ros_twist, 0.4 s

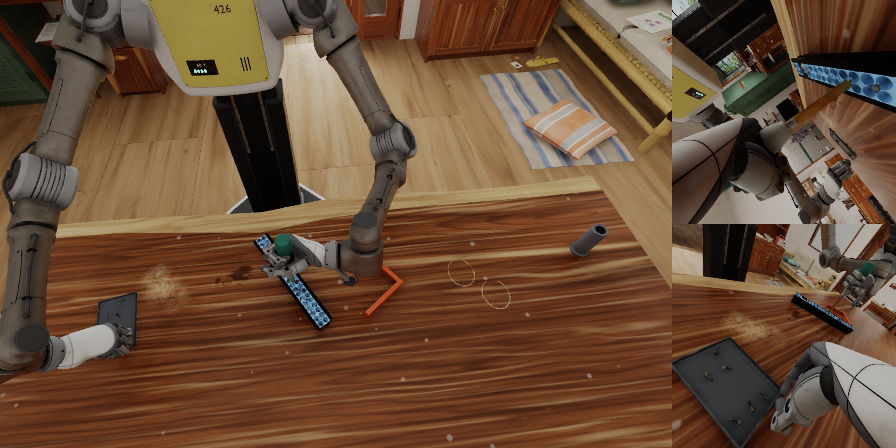R 675 -311 34, -5 -11 -99, -41 91 -8, 0, tips 18 40 123, 19 62 124, 7 47 80, -11 43 71. L 597 61 175, 48 -88 -4, 88 48 3, 0, tips 22 -63 116, 21 -40 74, 6 -39 73, -10 -36 67. Base. Camera 954 203 869, -56 4 -83, 11 99 -2

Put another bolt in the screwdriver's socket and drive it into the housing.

right_twist: {linear: {x: 0.000, y: 0.000, z: 0.000}, angular: {x: 0.00, y: 0.00, z: 0.00}}
right_gripper: {position: 0.000}
right_thumb: {thumb_x: 0.000, thumb_y: 0.000, thumb_z: 0.000}
right_index: {index_x: 0.000, index_y: 0.000, index_z: 0.000}
right_middle: {middle_x: 0.000, middle_y: 0.000, middle_z: 0.000}
right_ring: {ring_x: 0.000, ring_y: 0.000, ring_z: 0.000}
left_twist: {linear: {x: -0.011, y: -0.009, z: -0.001}, angular: {x: 0.00, y: 0.00, z: 0.00}}
left_gripper: {position: 0.000}
left_thumb: {thumb_x: 0.000, thumb_y: 0.000, thumb_z: 0.000}
left_index: {index_x: 0.000, index_y: 0.000, index_z: 0.000}
left_middle: {middle_x: 0.000, middle_y: 0.000, middle_z: 0.000}
left_ring: {ring_x: 0.000, ring_y: 0.000, ring_z: 0.000}
cmd_vel: {linear: {x: 0.000, y: 0.000}, angular: {z: 0.000}}
